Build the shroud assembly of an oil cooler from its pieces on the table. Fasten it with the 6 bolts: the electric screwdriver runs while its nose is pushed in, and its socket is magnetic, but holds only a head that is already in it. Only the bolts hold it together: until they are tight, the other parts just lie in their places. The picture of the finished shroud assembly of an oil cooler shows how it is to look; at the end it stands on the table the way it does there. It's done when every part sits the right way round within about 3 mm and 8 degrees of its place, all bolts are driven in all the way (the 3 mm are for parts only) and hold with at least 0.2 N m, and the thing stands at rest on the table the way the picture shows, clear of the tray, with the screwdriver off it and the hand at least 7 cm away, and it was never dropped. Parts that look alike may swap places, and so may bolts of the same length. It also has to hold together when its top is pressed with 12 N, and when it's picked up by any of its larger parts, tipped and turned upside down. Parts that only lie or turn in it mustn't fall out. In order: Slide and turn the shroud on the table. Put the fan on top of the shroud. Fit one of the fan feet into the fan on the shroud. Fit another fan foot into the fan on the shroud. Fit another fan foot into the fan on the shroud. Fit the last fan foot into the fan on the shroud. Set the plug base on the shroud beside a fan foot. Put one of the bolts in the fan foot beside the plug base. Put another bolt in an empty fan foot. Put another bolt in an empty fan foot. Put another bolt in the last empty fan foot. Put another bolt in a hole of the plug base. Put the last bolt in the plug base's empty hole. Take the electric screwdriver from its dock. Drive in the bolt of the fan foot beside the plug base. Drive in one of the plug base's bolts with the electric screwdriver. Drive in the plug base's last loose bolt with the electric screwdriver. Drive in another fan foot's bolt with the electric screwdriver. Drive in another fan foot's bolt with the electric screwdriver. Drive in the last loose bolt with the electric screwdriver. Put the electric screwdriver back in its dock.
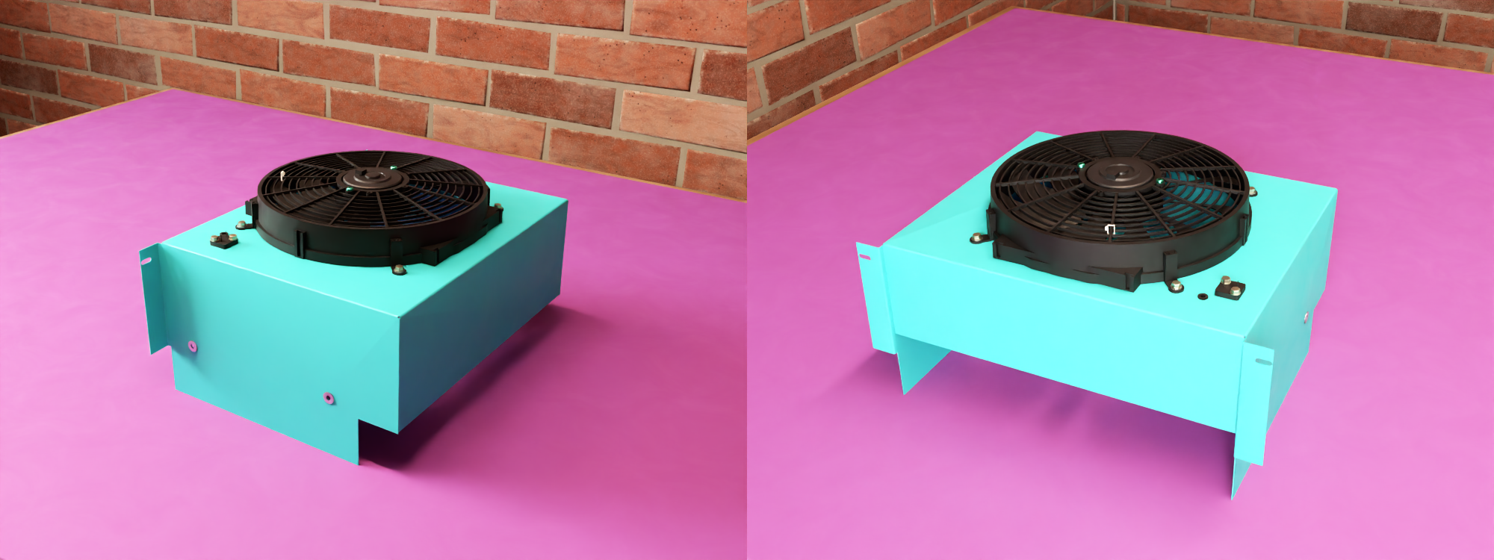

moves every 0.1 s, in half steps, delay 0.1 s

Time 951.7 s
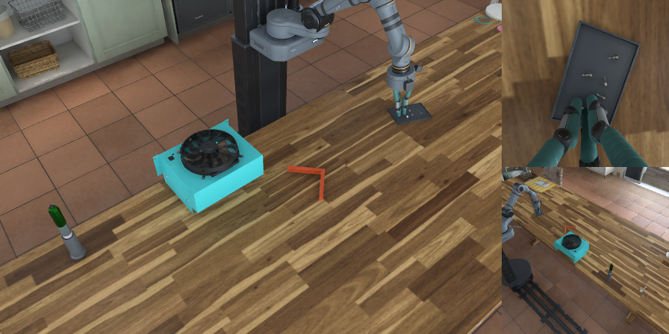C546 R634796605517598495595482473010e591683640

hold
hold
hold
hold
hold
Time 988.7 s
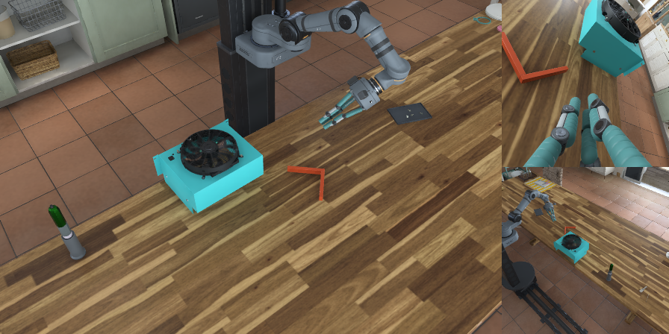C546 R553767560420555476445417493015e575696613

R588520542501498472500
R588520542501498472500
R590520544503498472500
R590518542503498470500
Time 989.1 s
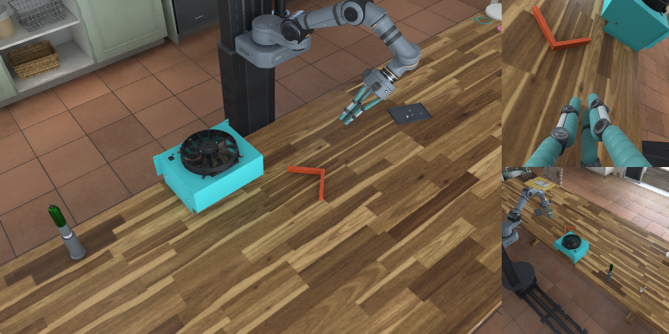C546 R572772570434571475429430491015e580693620

R592518541505498470500
R592518541505498472500
R592520541505498472500
R594518541503500472500
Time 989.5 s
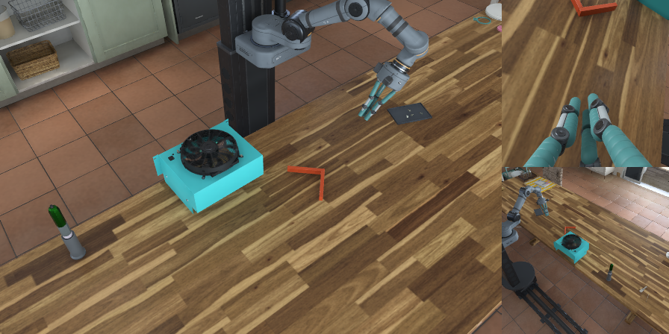C546 R593776579450584477416447488015e584692626

R592518541503500472500
R594518543505498470500
R594520543505498470500
R592520543505500472500
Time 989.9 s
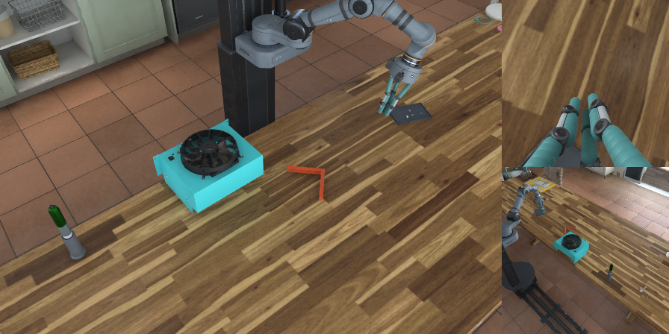C546 R613780589469593479407466486015e588692631

R592520541505500472500
R593518539503498470500
R593516539503498470500
R592518541505498470500
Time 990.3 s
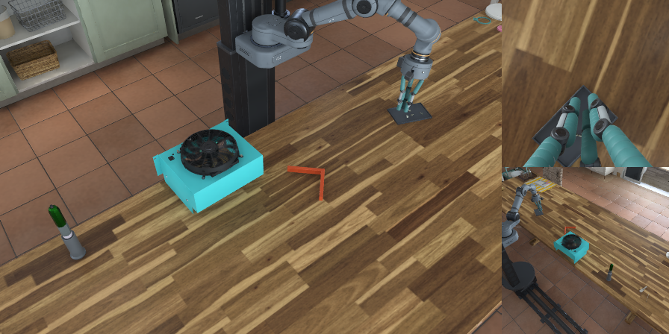C546 R634784598489598482402486485015e591694635

R589520538505498472500
R580514532504500476500
R563508525503500480500
R540506515500498486500
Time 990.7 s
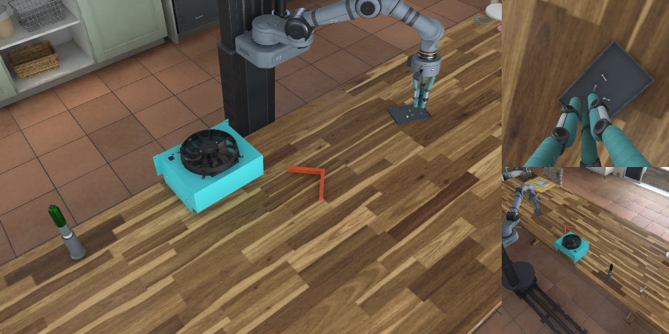C546 R652787606506599485401504484015e595697639

R519502505499498492500
R506500501501500496500
hold
hold
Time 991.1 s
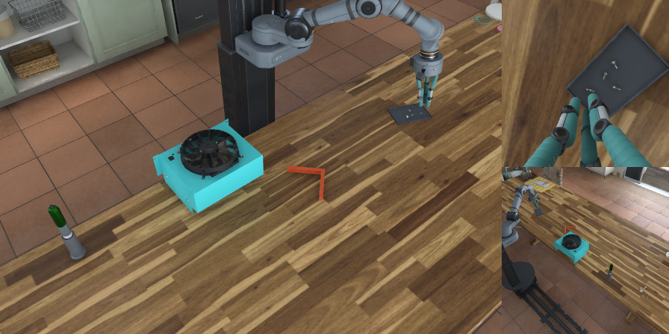C546 R656788608512598486402509484015e596697640

hold
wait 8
R500504498
R498512487500504500500
R498520479500508500500
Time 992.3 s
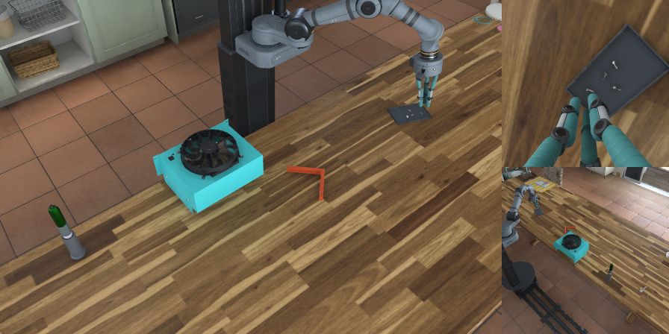C546 R656788608512598486402509483015e595698639

R498530477500508500500
R499532482500506500500
R500524490
R500514498
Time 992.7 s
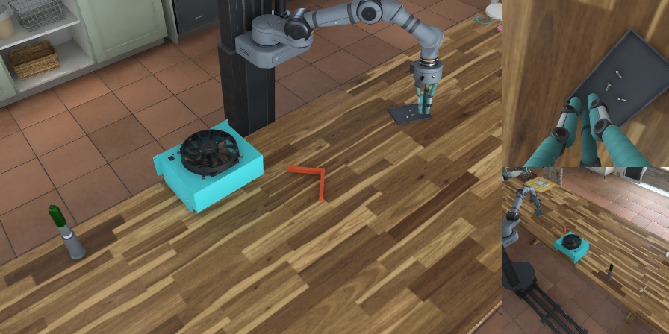C546 R656794604511598485401509489015e597702637

hold
hold
hold
hold
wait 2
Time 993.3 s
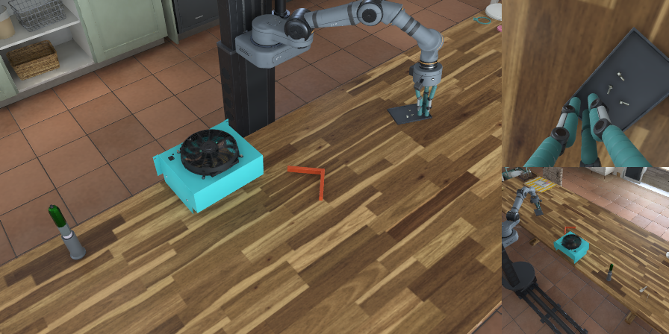C546 R656796603511598485401509489015e597703637

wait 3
R500502500
hold
R500502500
R500502500
R500502500
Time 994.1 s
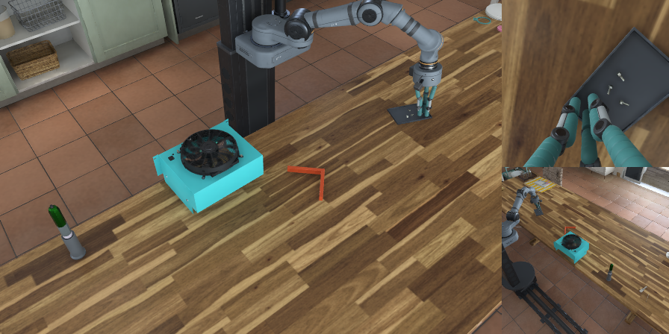C546 R656796603511598485401509489015e597703637

R500502500
R500504500
R500500500
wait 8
R500500498
hold
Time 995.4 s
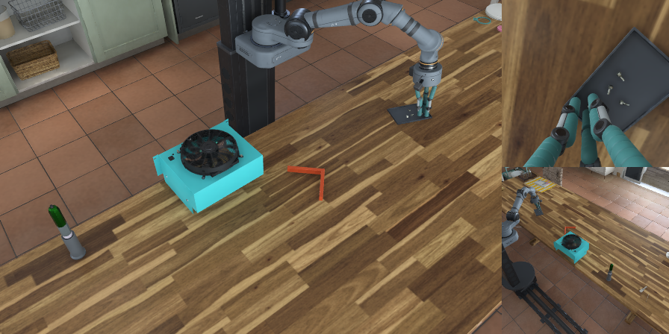C546 R656796603511598485401509489015e597703636

hold
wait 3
R498498502
hold
hold
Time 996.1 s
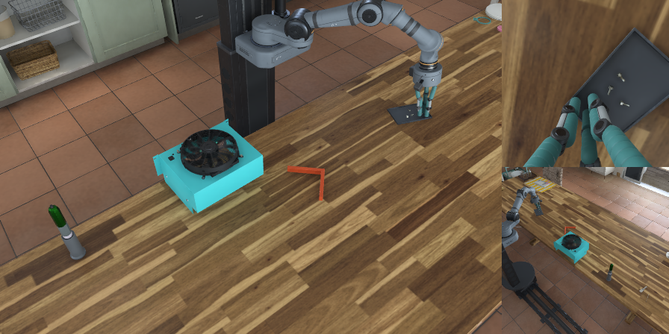C546 R655796603511598485401509489015e597703636

hold
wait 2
R500500500500500500491
hold
R500502500
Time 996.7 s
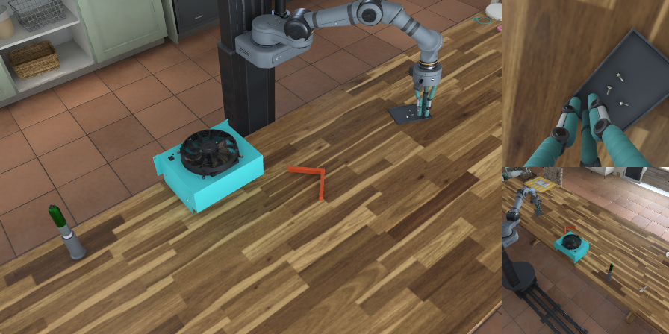C546 R655796603511598485401509489014e597703636

hold
hold
R500502500500500500497
hold
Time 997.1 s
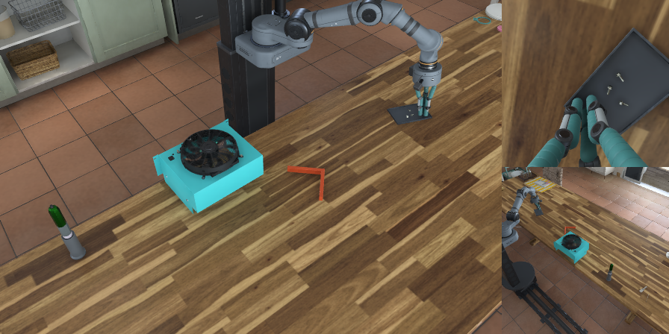C546 R655796603511598485401509489008e597703636

hold
hold
hold
R502506498500500500504
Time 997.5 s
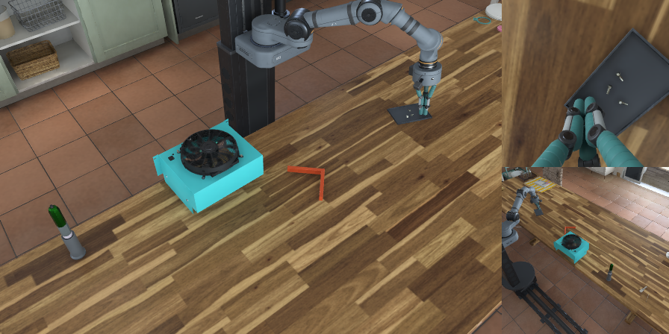C546 R655795603511598485401510489002e597703637

R500502498
R500502500
hold
hold
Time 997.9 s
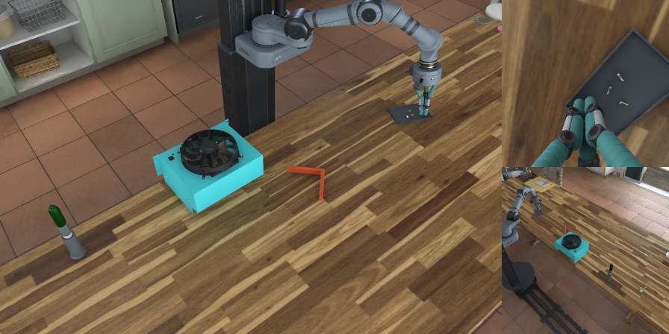C546 R655795603511598485401510489003e597702637

hold
hold
R500502500500500500512
hold
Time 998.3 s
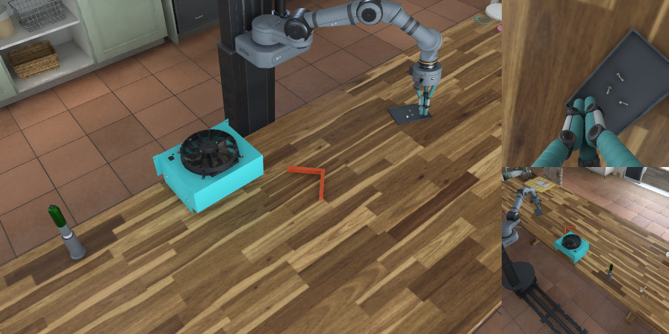C546 R655795603511598485401510489003e597702637

hold
hold
R502494502
R502476511
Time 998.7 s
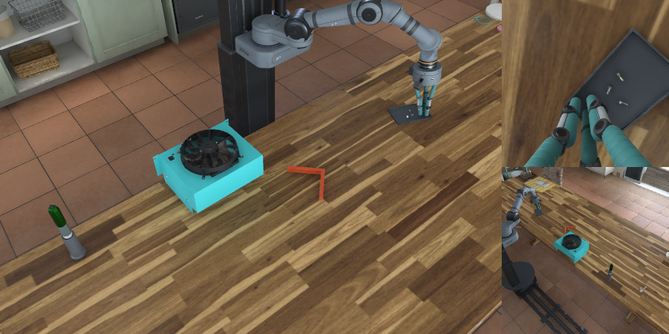C546 R655795603511598485401510489014e597702637

R503460517
R505454519
R505464515
R503482507
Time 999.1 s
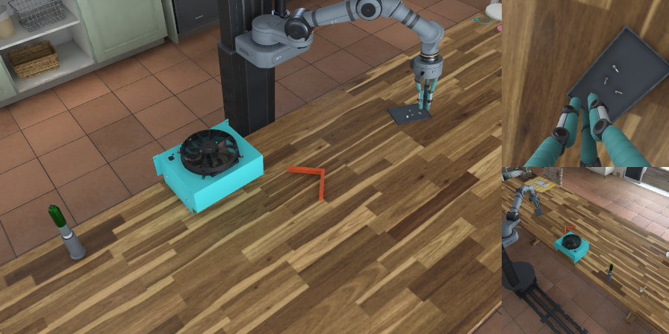C546 R656788606511598485401510489015e596698639

hold
hold
hold
hold
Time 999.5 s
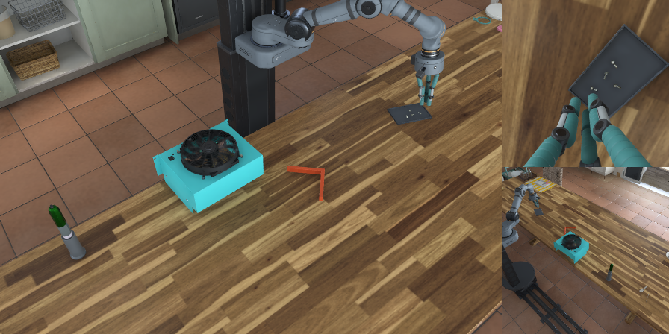C546 R656786607511598485401510489015e596697640

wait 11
R500502500
R497508504500508500500
R495514505500518500500
R497512506500514502500
hold
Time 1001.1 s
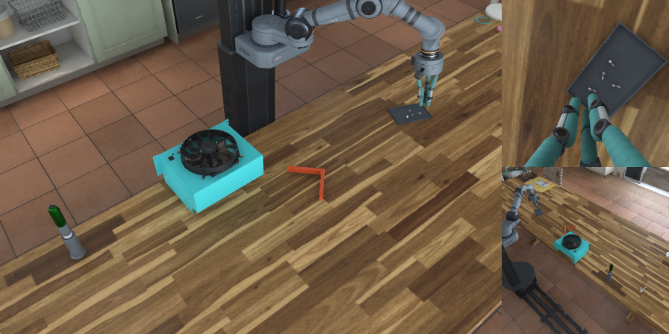C546 R656787608510598484401510495015e596698640

R498500500
hold
hold
hold
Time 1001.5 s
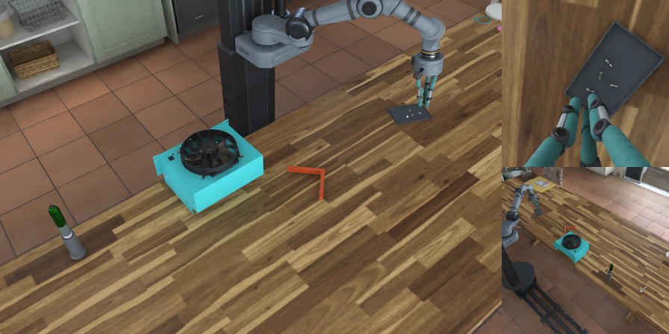C546 R655788608509598484400509497015e596698641

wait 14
R499508492500504500500
R497518483500508500500
R496528479500508500500
R496534479500508498500
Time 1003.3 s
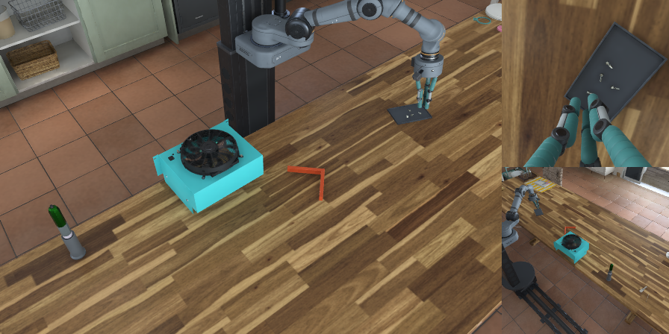C546 R655790606508598484400509500015e597700640

R496530487500506498500
R499518496
R500508500
hold
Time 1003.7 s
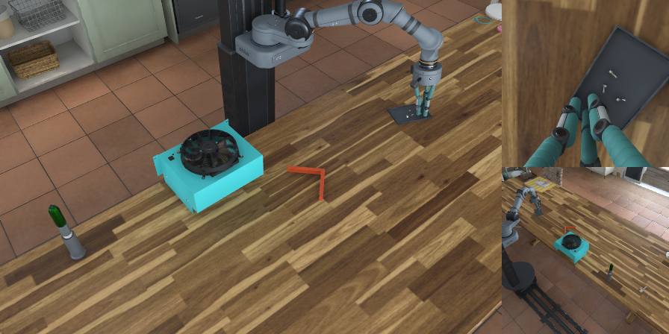C546 R654796603508598484401509504015e598703637

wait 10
R500502500
hold
R502504500
hold
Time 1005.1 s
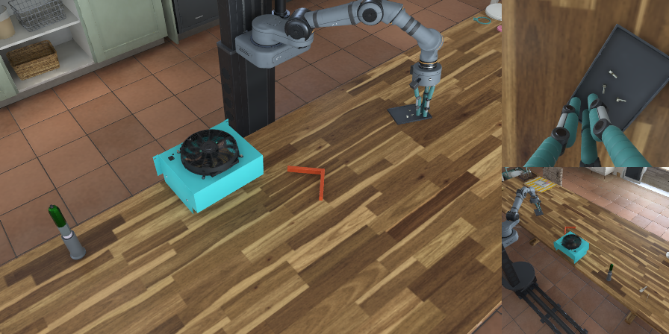C546 R654796603509598484401509504015e598703637

R500500500
hold
hold
hold
